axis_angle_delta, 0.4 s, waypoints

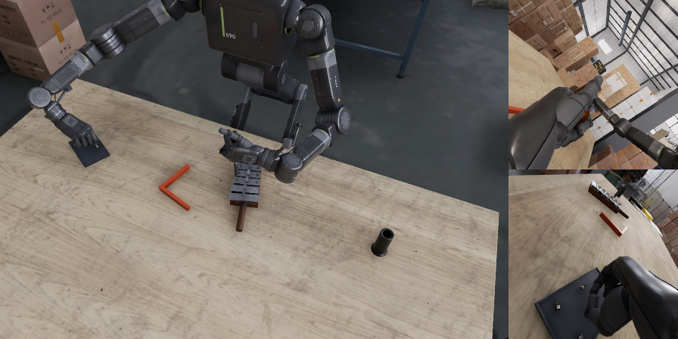R 499 -414 22, 0 9 -100, -1 100 9, 0, tips 18 38 106, 19 51 108, 6 45 65, -10 42 57, -21 41 52. L 409 98 235, -56 -81 20, -83 55 -10, 0, tips 69 -94 79, 22 -33 70, 5 -29 61, -12 -28 58, -29 -50 72. Base. Camera 1167 517 1083, -58 -25 -77, -40 91 1

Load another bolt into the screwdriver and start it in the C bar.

right position: 2.3 1.2 -0.3; rotation: 0.01 -0.03 -1.00 13.1; thumb: 0.0 0.4 -0.1; index: 0.1 -0.4 -0.2; middle: 0.0 0.0 0.0; ring: 0.0 -0.1 0.0; little: 0.1 -0.1 0.1
left position: 0.0 0.0 0.0; rotation: 0.61 -0.79 0.05 0.2; thumb: -0.4 -0.2 0.1; index: 0.1 -0.2 -0.6; middle: 0.0 -0.3 -0.3; ring: 0.0 -0.2 -0.4; little: 0.0 0.0 -0.1
base: 0.0 0.0 0.0
